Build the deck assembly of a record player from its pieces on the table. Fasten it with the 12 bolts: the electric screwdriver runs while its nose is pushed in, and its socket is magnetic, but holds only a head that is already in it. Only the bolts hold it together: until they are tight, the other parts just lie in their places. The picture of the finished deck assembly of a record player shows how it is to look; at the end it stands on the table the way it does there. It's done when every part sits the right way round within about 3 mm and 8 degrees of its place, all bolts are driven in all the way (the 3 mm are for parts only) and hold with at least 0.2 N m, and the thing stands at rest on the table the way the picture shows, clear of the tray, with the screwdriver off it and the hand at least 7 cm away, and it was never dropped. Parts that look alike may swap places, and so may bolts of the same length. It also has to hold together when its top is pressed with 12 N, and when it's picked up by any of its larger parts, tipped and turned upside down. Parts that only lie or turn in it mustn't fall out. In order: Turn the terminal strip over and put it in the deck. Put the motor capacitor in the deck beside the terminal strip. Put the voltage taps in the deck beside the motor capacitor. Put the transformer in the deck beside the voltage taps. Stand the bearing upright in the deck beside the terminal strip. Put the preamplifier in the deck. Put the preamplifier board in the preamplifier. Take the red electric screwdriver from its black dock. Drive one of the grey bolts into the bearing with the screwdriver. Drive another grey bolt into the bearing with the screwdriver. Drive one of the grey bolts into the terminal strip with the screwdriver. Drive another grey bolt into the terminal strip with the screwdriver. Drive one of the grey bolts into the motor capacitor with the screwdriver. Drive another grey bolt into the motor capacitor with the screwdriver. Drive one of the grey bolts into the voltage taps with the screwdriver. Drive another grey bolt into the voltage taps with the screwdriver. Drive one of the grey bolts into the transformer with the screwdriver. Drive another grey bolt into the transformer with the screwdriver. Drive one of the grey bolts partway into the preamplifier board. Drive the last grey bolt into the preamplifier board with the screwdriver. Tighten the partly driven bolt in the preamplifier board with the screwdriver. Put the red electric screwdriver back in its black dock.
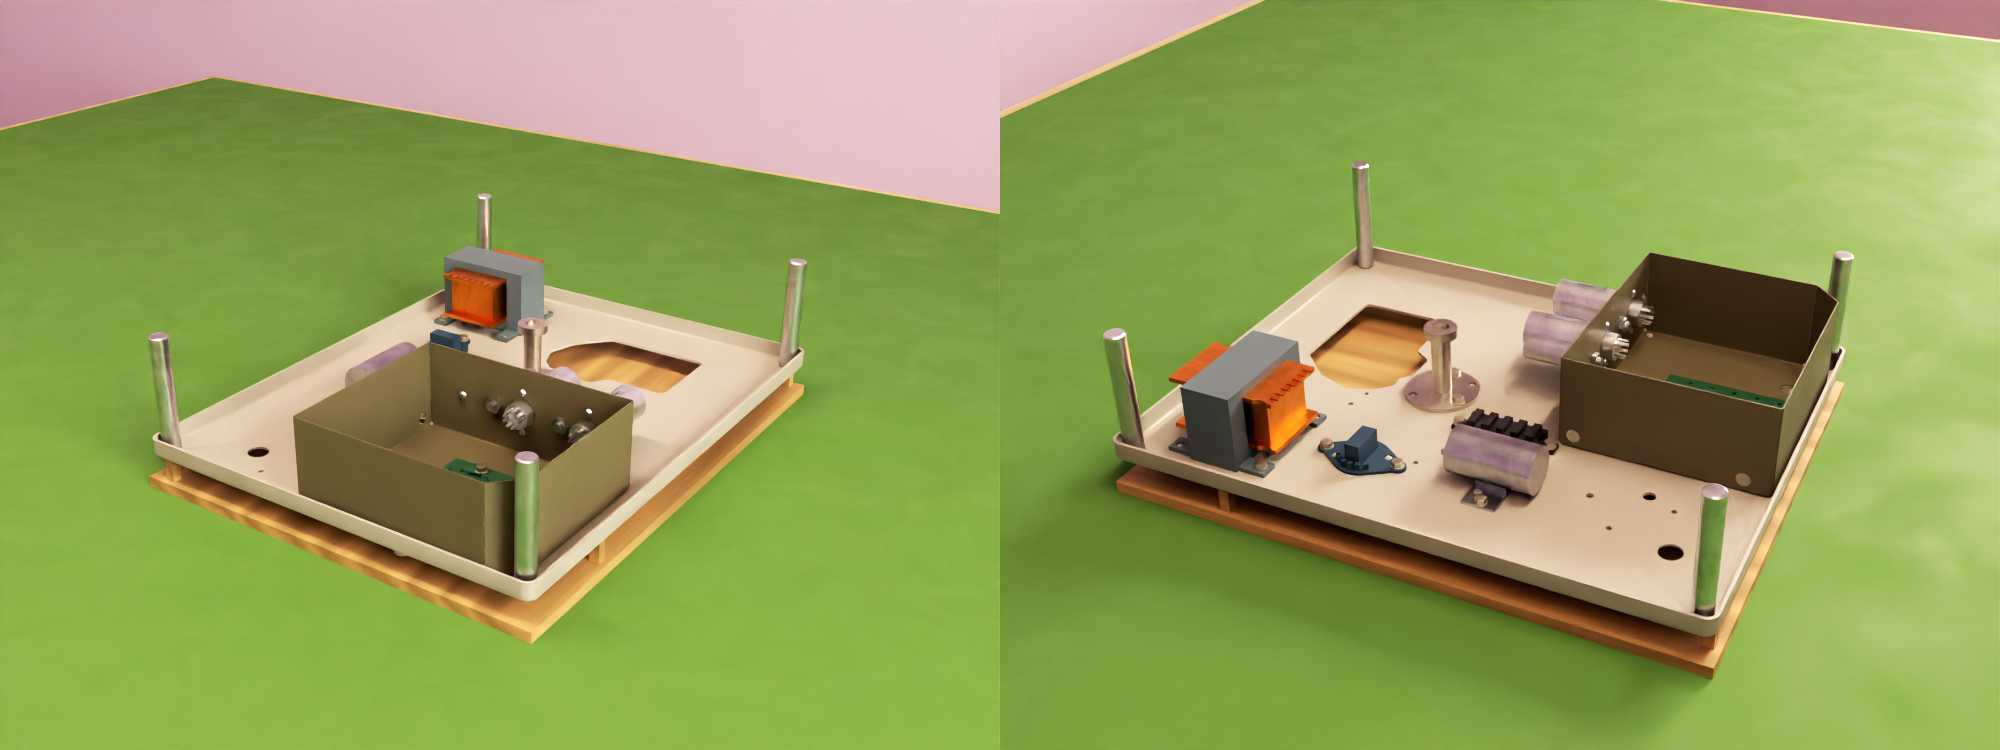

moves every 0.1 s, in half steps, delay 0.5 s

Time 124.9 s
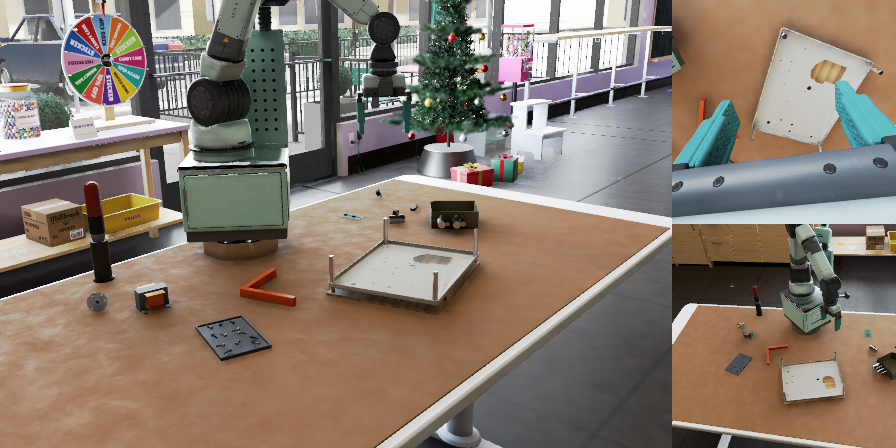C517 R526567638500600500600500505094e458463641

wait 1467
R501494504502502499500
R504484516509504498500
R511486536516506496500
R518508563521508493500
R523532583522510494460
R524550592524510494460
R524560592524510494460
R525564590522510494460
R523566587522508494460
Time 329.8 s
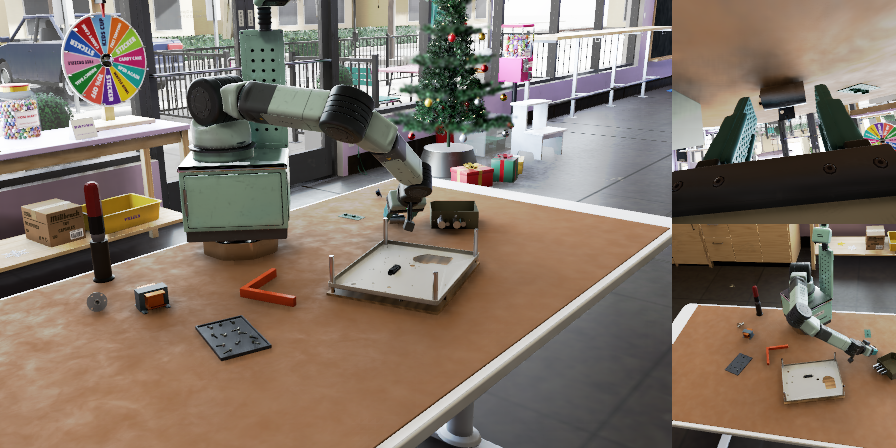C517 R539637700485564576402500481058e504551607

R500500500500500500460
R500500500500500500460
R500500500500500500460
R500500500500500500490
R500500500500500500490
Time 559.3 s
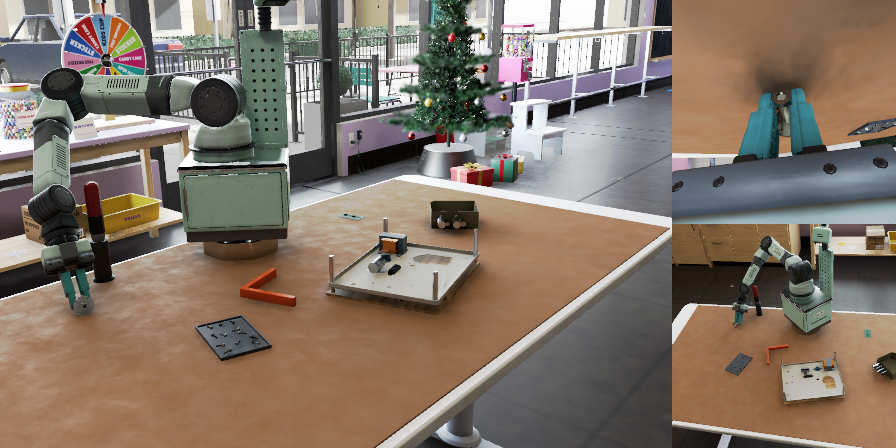C517 R365640566536578448583499555017e336543658

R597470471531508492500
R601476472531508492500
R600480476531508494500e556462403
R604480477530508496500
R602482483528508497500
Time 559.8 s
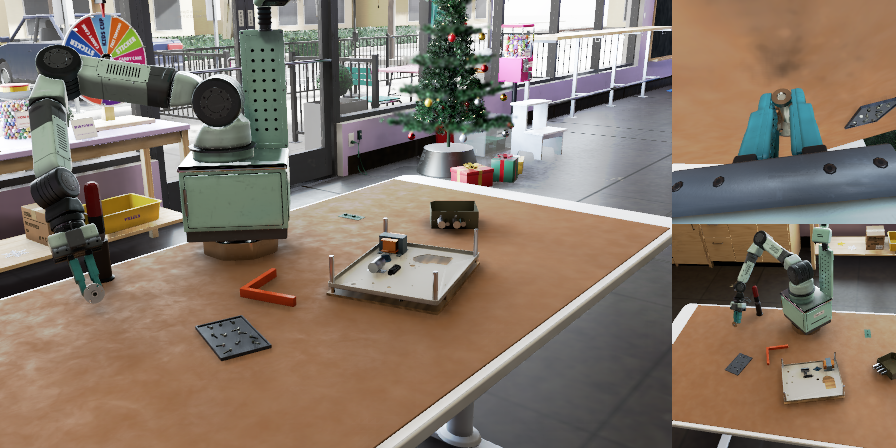C517 R375631562538583460585486551017e339526644

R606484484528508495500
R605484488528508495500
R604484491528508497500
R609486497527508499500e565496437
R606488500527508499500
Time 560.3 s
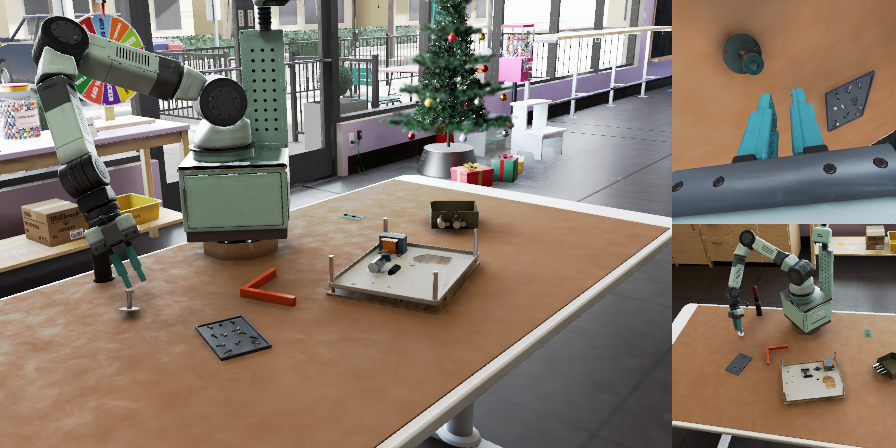C517 R401625555540590481587469538012e353512617

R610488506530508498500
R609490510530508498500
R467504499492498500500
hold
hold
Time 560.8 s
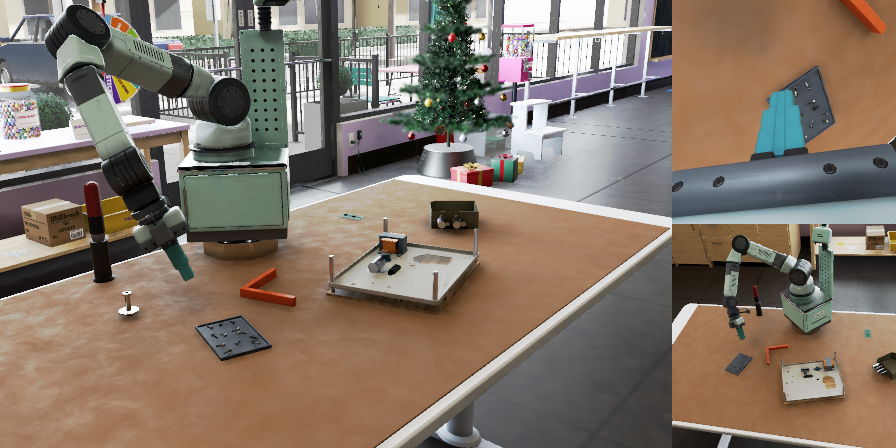C517 R428621552542591500589459522000e370508598

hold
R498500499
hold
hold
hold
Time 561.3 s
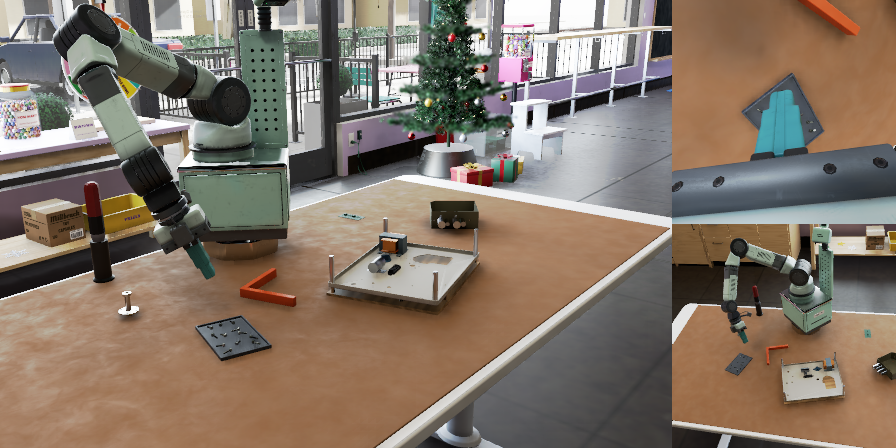C517 R435620552542591506589458516000e375508594

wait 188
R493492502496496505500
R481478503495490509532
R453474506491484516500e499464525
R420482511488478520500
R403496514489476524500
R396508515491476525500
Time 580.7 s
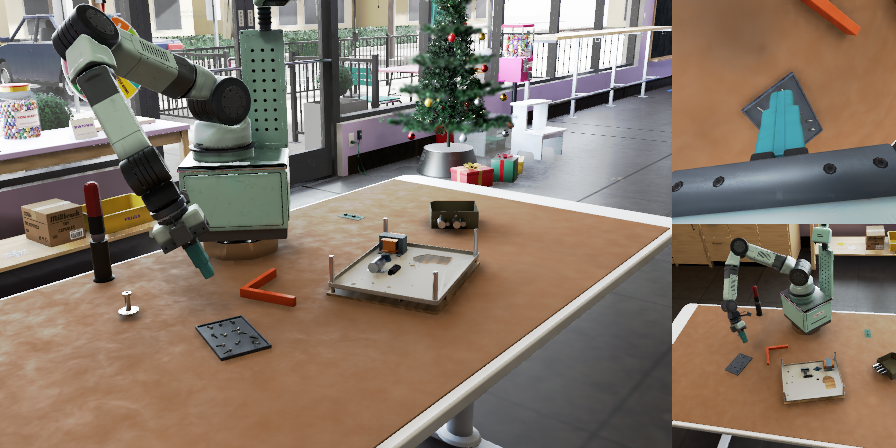C517 R435620552542591506589458517000e375508593

R394518516491474525500
R396524517491474525500
R405534515493474525500
R414544511494476523500
R440548508497480520500
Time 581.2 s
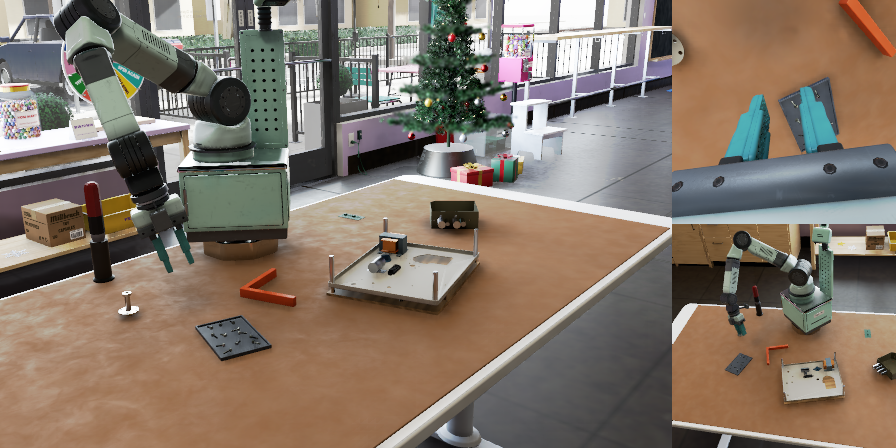C517 R418616555526597503590475535032e375500600

R470542504498488514500
R490528499498494508500
Re502508494
R500502500
hold
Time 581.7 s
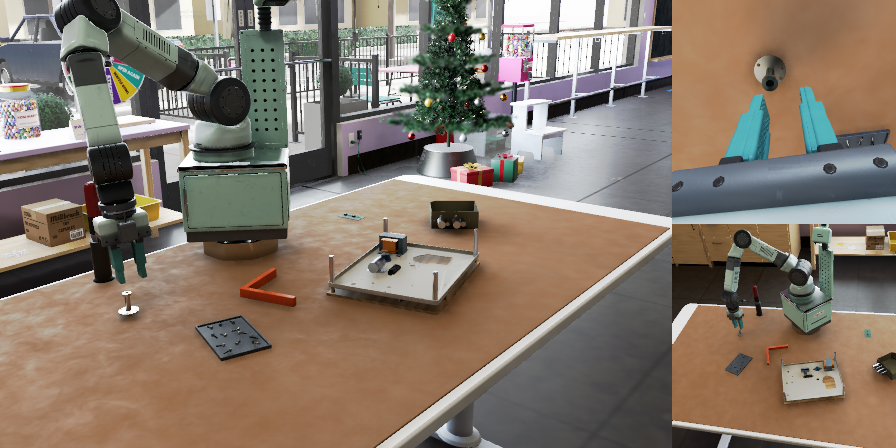C517 R393625559505600500583496556032e374498602

hold
hold
hold
hold
hold
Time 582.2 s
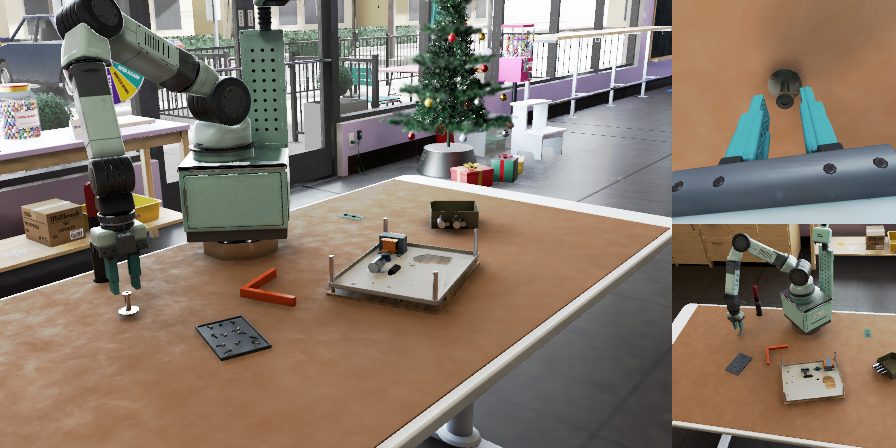C517 R391629559500600500580500560032e376500598

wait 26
R500504500
R500510500
R500516500
R500516500
R500516500
R502512499
R502508501
R500504500
hold
